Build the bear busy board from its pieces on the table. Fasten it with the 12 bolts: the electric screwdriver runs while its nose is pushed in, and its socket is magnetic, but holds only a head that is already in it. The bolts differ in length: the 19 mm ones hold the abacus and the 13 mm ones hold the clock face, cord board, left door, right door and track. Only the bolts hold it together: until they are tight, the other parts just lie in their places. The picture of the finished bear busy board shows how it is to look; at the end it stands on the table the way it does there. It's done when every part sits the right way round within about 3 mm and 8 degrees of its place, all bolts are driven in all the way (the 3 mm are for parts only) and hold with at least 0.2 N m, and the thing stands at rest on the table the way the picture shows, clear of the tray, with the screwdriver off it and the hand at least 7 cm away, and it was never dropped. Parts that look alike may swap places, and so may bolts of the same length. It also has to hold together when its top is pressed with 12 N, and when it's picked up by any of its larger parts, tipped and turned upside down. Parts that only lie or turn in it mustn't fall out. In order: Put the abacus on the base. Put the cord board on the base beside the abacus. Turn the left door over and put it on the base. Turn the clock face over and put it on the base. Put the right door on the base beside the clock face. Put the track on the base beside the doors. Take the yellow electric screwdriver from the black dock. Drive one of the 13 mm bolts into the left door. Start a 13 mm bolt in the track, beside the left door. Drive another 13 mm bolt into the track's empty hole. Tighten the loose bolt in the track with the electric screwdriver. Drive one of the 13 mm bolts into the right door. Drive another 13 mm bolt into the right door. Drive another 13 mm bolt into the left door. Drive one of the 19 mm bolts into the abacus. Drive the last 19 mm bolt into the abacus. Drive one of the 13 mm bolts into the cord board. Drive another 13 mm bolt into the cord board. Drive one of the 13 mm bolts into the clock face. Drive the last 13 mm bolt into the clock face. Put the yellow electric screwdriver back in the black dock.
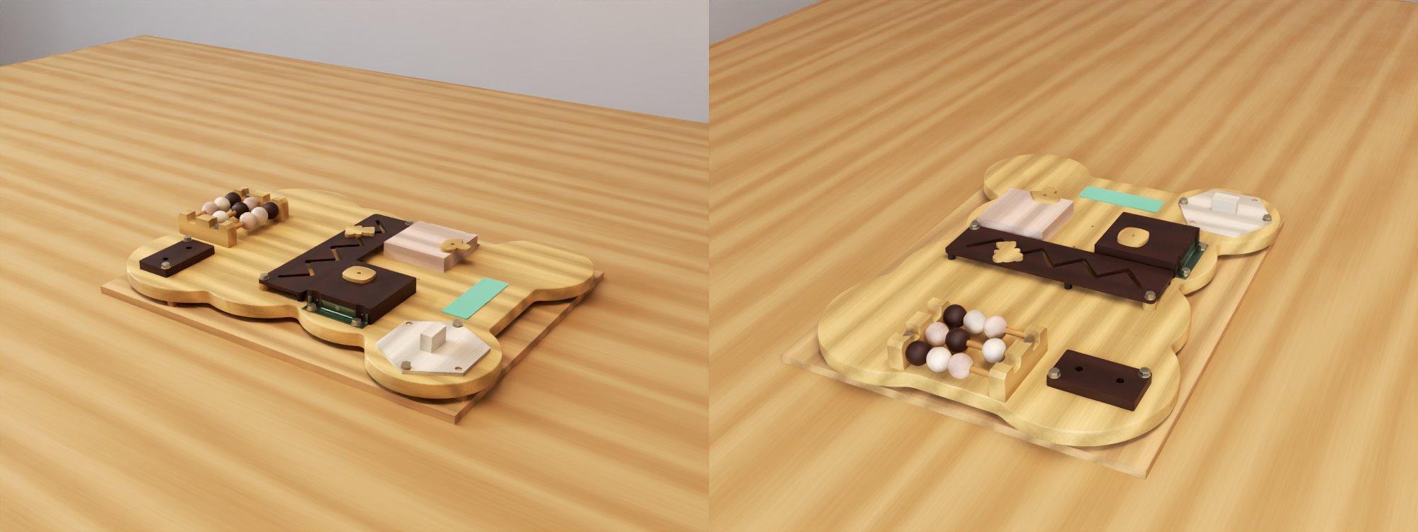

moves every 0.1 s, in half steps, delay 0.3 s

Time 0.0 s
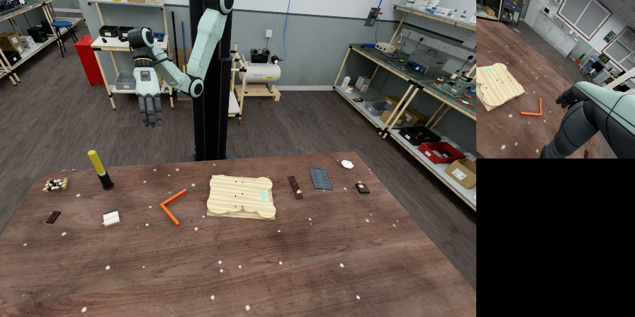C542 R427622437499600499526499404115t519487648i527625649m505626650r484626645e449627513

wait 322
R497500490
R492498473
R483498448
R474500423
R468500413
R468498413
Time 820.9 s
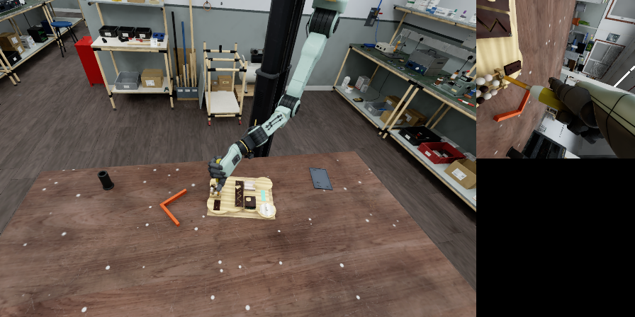C542 R477662403408538508495509401000t580614595i528541585m507538570r484537560e576637500

R587520539507510462500
R589524538507512462500
R589524538507514462500
R589526538507512462500
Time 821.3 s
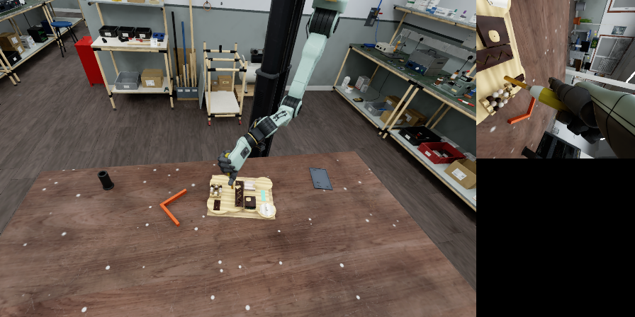C542 R493662409418556515491513401000t580614595i528541585m507538570r484537560e581640504

R589526538508512461500
R587528539508512461500
R586530537507512462500
R586530535507512462500
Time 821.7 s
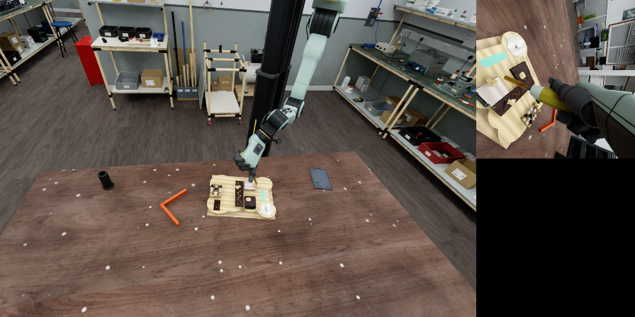C542 R513669418438575523488520403000t580614595i528541585m507538570r484537560e585643507

R586532535506512465500
R586536535506512469500
R587544539505510472500
R586546540504510475500
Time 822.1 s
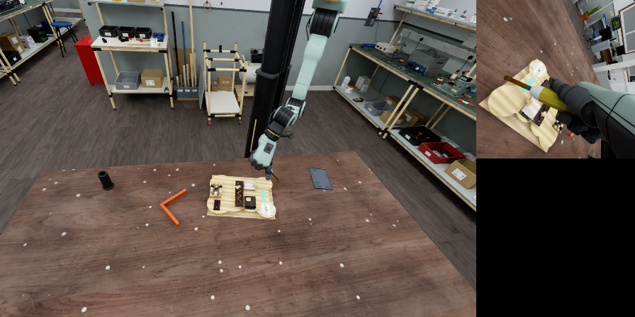C542 R533676426461587531487528405000t580614595i528541585m507538570r484537560e588645511

R586548540504510475500
R585546538503510473500
R586546537503508473500
R586546537504508475500
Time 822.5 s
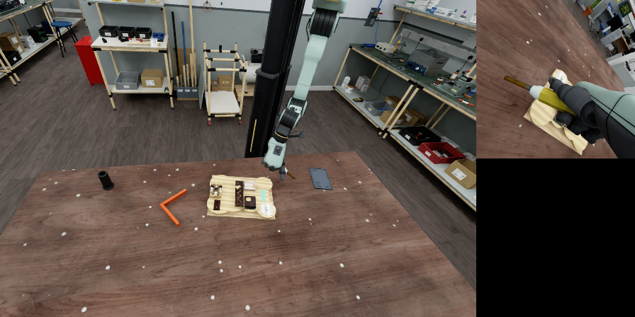C542 R553686434481591536486533407000t580614595i528541585m507538570r484537560e594648519

R575544532504508477500
R557542525502506483500
R534540516500504488500
R513536507
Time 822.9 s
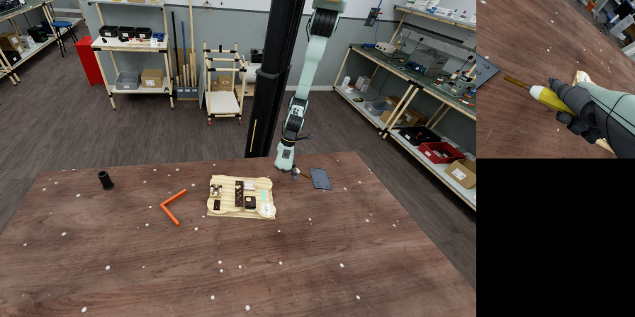C542 R573697442500592539487538409000t580614595i528541585m507538570r484537560e598651528

R501522502
R500508500
hold
hold
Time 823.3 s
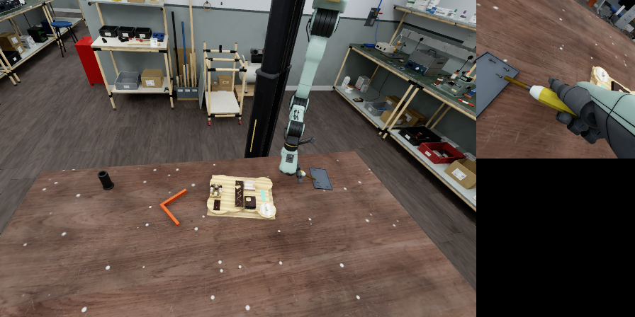C542 R580705445507592540487540409000t580614595i528541585m507538570r484537560e599651531

hold
hold
hold
hold
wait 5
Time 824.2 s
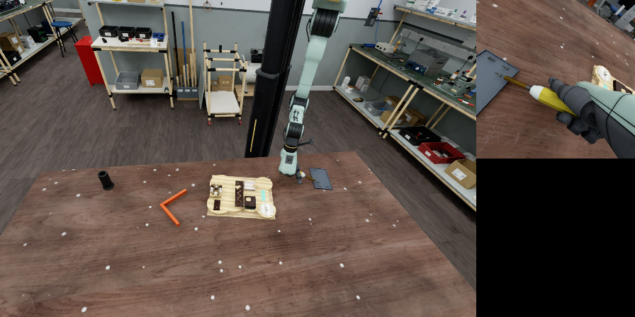C542 R580706445507592539487540409000t580614595i528541585m507538570r484537560e599651532

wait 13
R502500504499504498500
R505502509499506498500
R506502511499508498500
R506502511500508500500
R507504508500504500500
R510506501
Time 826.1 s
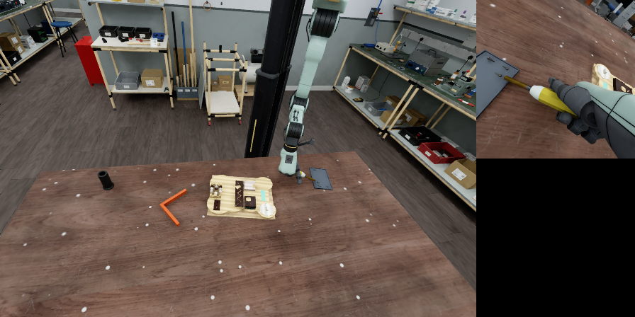C542 R581706446509592539484540410000t580614595i528541585m507538570r484537560e600651533

R510508497
R506508499
R504504500
R506502499
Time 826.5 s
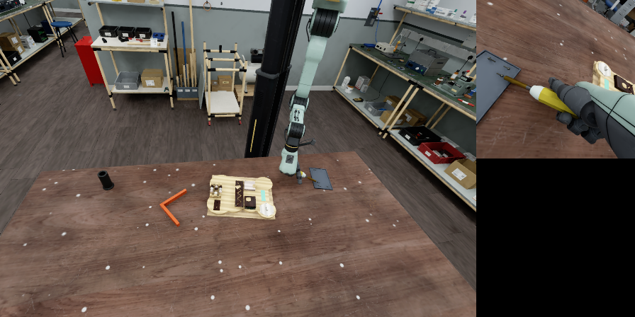C542 R582708447510592539482540410000t580614595i528541585m507538570r484537560e601651535

R507500501
R505500502
R504500500
R506498499
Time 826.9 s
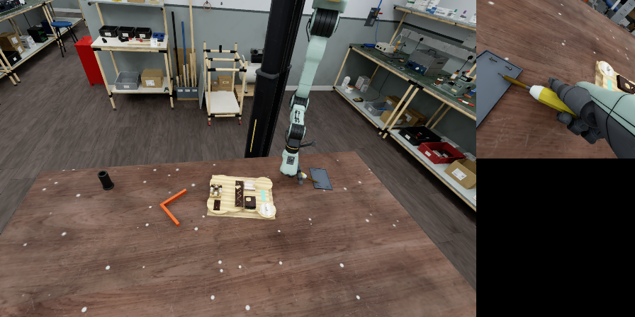C542 R584709447510592539482540410000t580614595i528541585m507538570r484537560e601652535

R506498499
hold
hold
hold
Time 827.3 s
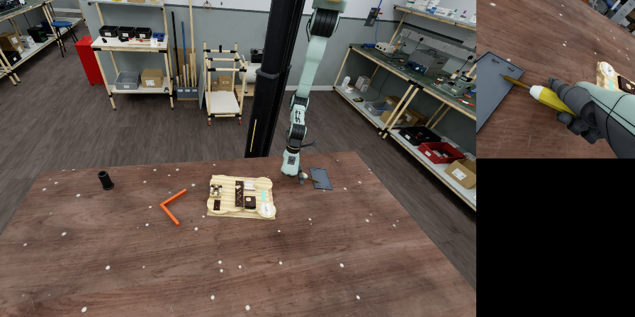C542 R585709447510592539482540410000t580614595i528541585m507538570r484537560e601652535

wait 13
R502498499
R505500497
R509500495
R511498494498498501500
R513498495
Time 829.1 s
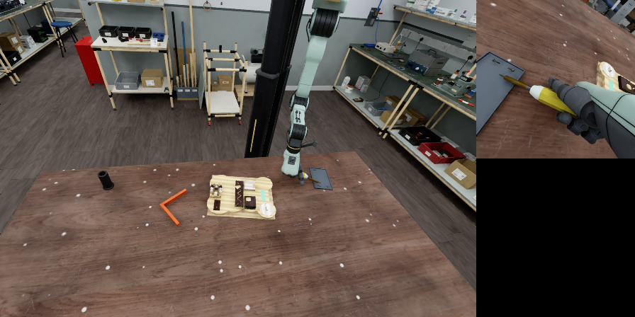C542 R585709447510592539482540410000t580614595i528541585m507538570r484537560e601652535

R516498496500498500500
R518500495500498500500
R518500492500498500500
R519498494500498500500
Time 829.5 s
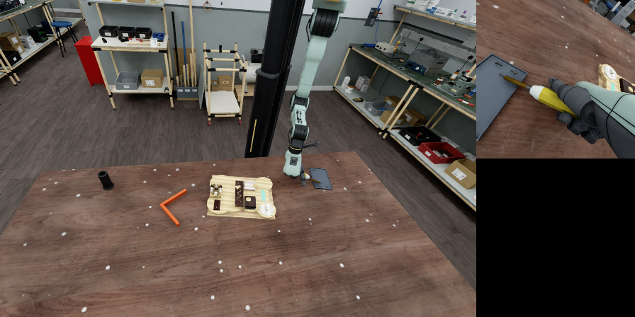C542 R588709446510592538483539410000t580614595i528541585m507538570r484537560e601651534

R520500496500498500500
R518500495498498501500
R517498493498498501500
R515498494500498500500
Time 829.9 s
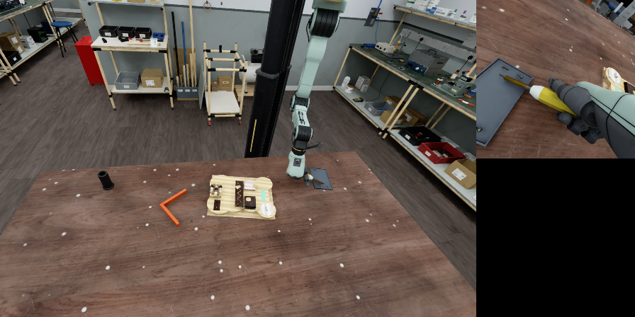C542 R592709444509592539485540410000t580614595i528541585m507538570r484537560e602651534

R511500496500496500500
R509500495
R507498496
R506498499
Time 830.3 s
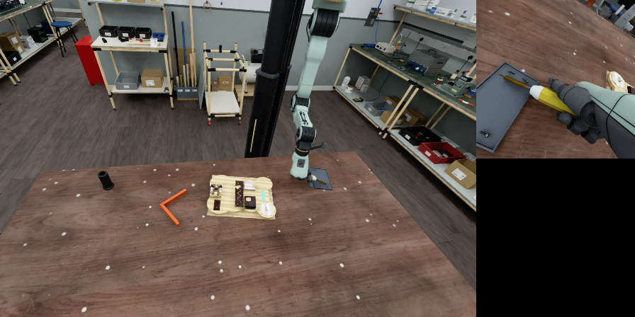C542 R596709443508592539486540409000t580614595i528541585m507538570r484537560e602651533

R504498500
hold
hold
hold
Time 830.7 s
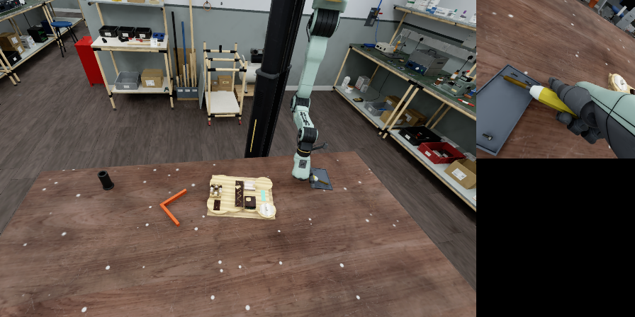C542 R597709442508592539487540409000t580614595i528541585m507538570r484537560e602651532

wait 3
R500498500501498502500
R502498499
hold
R502498499
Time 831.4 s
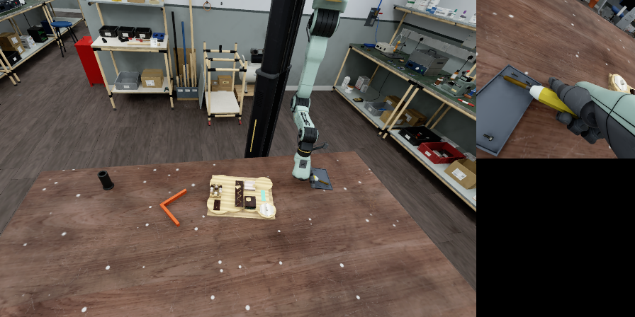C542 R597709442507592539488540409000t580614595i528540584m507538570r484537560e602651532

R502496499
R502494499
R502494499
R502496499
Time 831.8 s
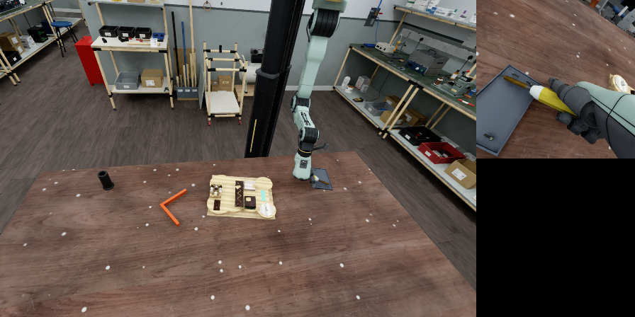C542 R598709442507592539488540409000t580614595i528541585m507538570r484537560e602651532

hold
R500500500
R499502498
R497502499
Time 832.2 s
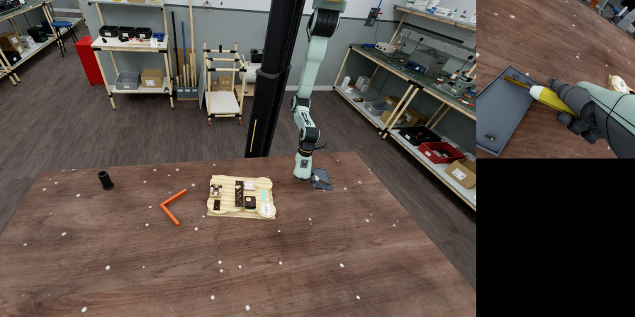C542 R598708442507592539488540409000t580614595i528541585m507538570r484537560e602651532

R494498501
R491492500
R491490500
R489488501
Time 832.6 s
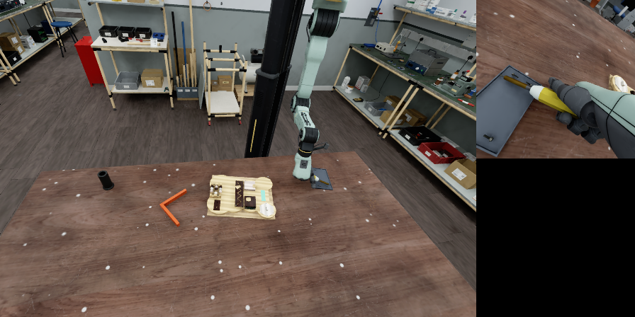C542 R597708442507592540488540409000t580614595i528541585m507538570r484537560e602651532

R489488501
R488488500
R488492500
hold
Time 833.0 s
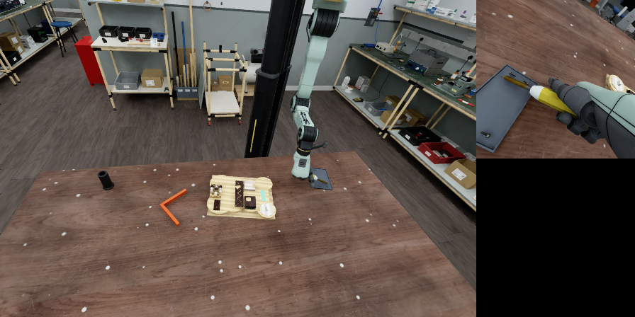C542 R595706442507592540488540409000t580614595i528541585m507538570r484537560e602651531

hold
hold
R500498500499500498500
hold
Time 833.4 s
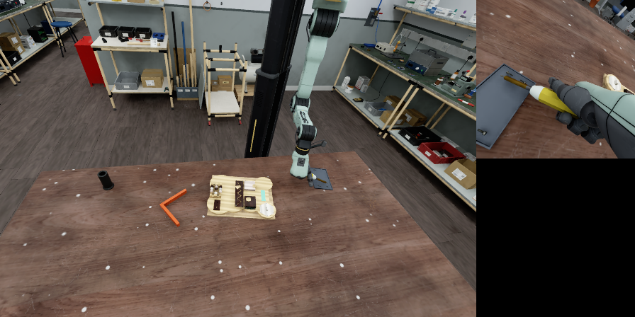C542 R593706442507592540488540409000t580614595i528541585m507538570r484537560e601651531

hold
hold
hold
hold
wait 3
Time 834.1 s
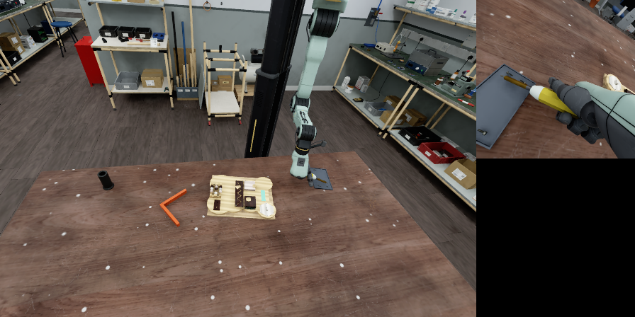C542 R593706442507592539488540409000t580614595i528541585m507538570r484537560e601651531

hold
hold
hold
hold
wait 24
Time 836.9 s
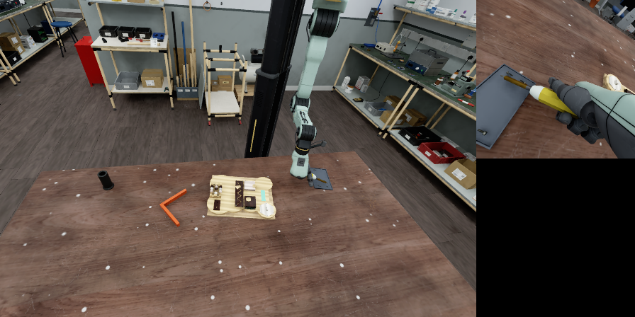C542 R593706442507592539488540409000t580614595i528541585m507538570r484537560e601651531

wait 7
R500496500
R500482500
R496466497498500501500
R473460488497498506500
R447460479496496514500
R429458471496496518500
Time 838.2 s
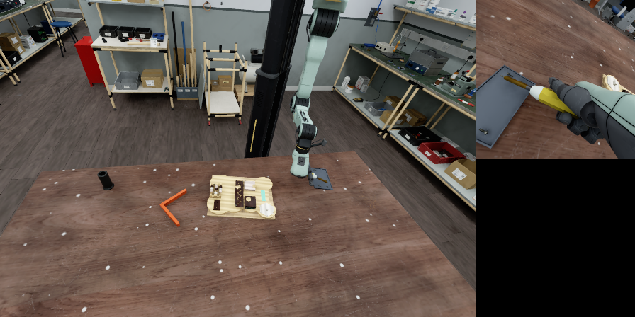C542 R593702442507592539488540409000t580614595i528541585m507538570r484537560e601651531

R421458464494496519500
R416458464494496522500
R416458468494496522500
R418458467494496522500
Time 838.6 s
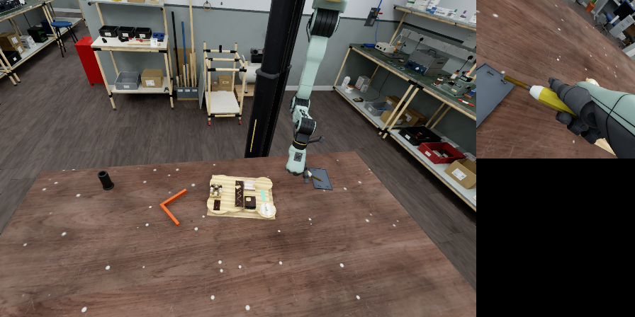C542 R578693436494593536486535407000t580614595i528541585m507538570r484537560e599650524

R419458465492496523500
R420460466492496523500
R419460469494496522500
R421460468494494522500
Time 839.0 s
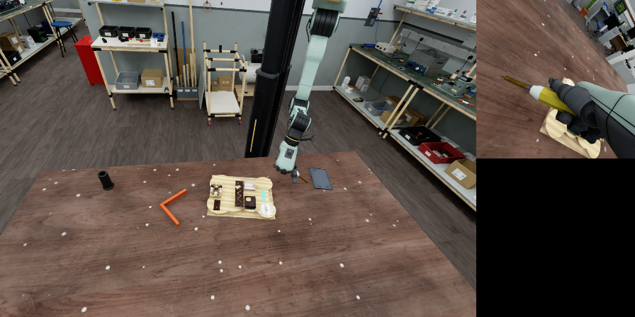C542 R558684428477592531483528405000t580614595i528541585m507538570r484537560e595648517

R421462468492494523500
R417464470492496523500
R415462469492496523500
R416462468494494522500
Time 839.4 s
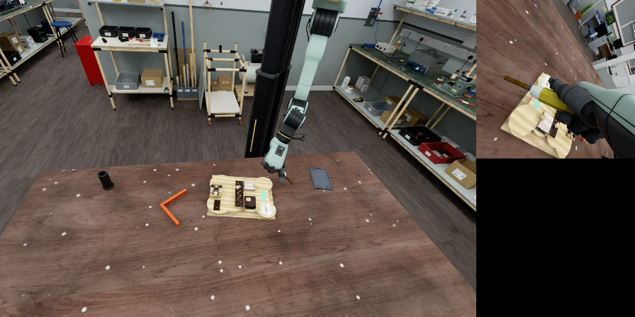C542 R539676421461588526482521404000t580614595i528541585m507538570r484537560e591645510

R418460467495494523500
R417466466494494526500
R415472467495494528500
R415478469499492530500
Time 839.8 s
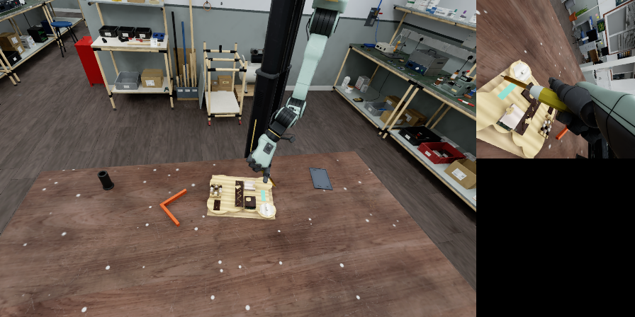C542 R520667413446581522483514403000t580614595i528541585m507538570r484537560e585642504

R416484471500492534500
R415488469500492534500
R412486469502490533500
R413484470503490535500
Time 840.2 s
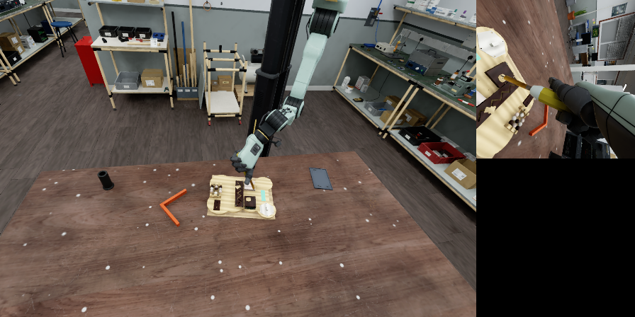C542 R499662406427566519484510402000t580614595i528541585m507538570r484537560e580638499

R418484472502490533500
R438496479500492525500
R463514486499494514500
R485528494499496507500
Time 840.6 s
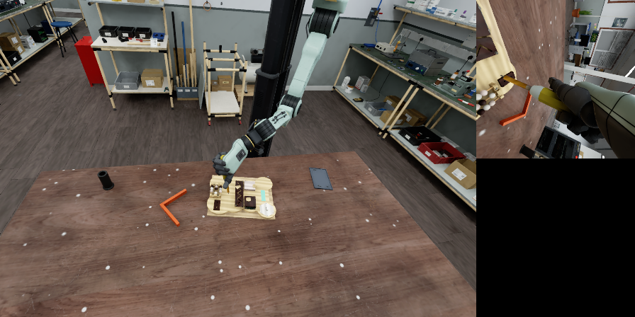C542 R479657400412545516487510401000t580614595i528541585m507538570r484537560e574633494

R498530496
R504522498
hold
hold
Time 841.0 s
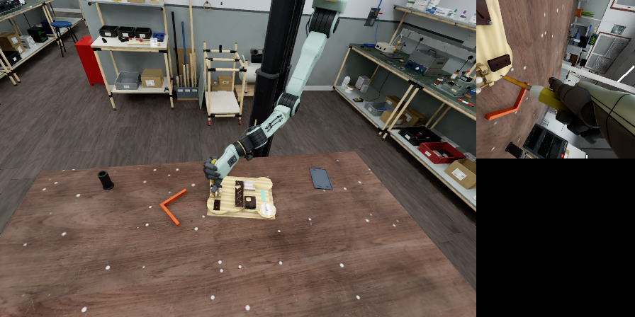C542 R473662398408537514489510401000t580614595i528541585m507538570r484537560e572632492

hold
hold
hold
hold
hold
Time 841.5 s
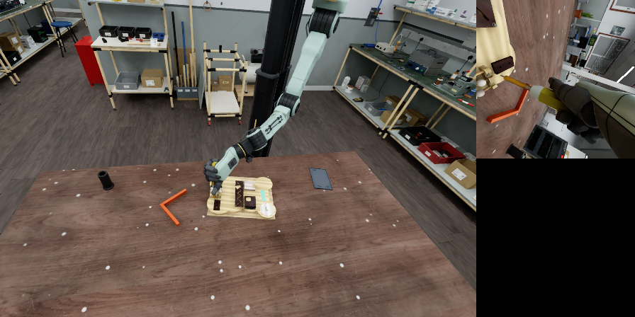C542 R473663398408538513489509401000t580614595i528541585m507538570r484537560e572632493

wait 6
R502500499
R502506499499500498500
R502510499
R500508500
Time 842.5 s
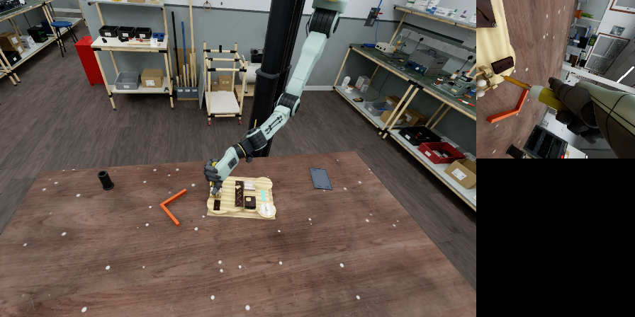C542 R473663397408538513489509401000t580614595i528541585m507538570r484537560e572632492

R501504502
R501502502
R500502500
R501500502
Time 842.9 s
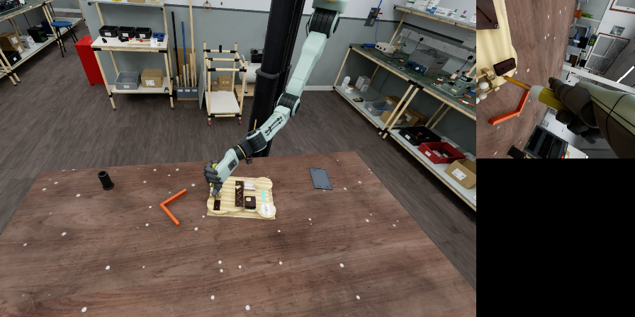C542 R474665397408538513489509401000t580614595i528541585m507538570r484537560e572632492

R502498504
R504498503
R504498503
R504500503
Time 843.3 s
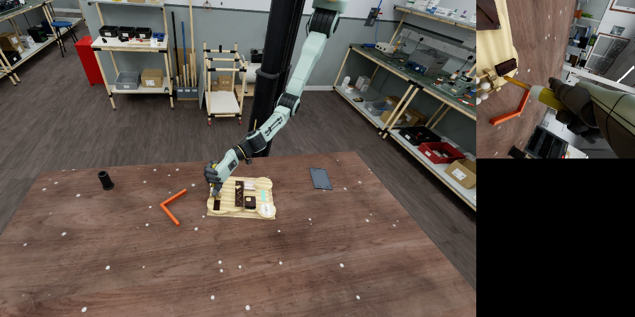C542 R474666398408538513489509401000t580614595i528541585m507538570r484537560e572632493

R504500503
R503500501
R499500498
R499502498
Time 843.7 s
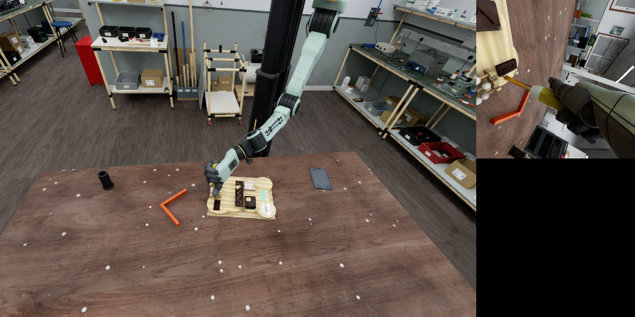C542 R474666398408538513489509401000t580614595i528541585m507539570r484537560e572632493

hold
R500502500
hold
hold
hold
